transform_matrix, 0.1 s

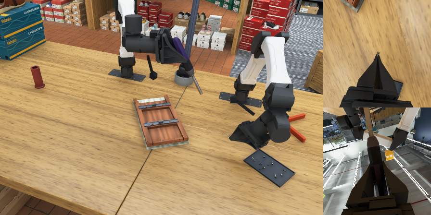R 384 84 317, -16 99 6, -99 -16 2, 27. L 419 301 59, 7 -43 -90, -82 49 -30, 1. Camera 1211 289 725, -77 -26 -59, -34 94 3
right matrix: -0.025 -0.987 -0.161 0.384 0.054 -0.162 0.985 0.084 -0.998 0.016 0.058 0.317; gripper: 0.027
left matrix: -0.569 -0.819 0.075 0.419 -0.760 0.489 -0.428 0.301 0.314 -0.300 -0.901 0.059; gripper: 0.001

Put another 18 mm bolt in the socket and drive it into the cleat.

right matrix: -0.024 -0.987 -0.161 0.384 0.055 -0.162 0.985 0.084 -0.998 0.015 0.058 0.317; gripper: 0.017
left matrix: -0.443 -0.891 0.103 0.410 -0.763 0.314 -0.564 0.266 0.470 -0.329 -0.819 0.073; gripper: 0.000
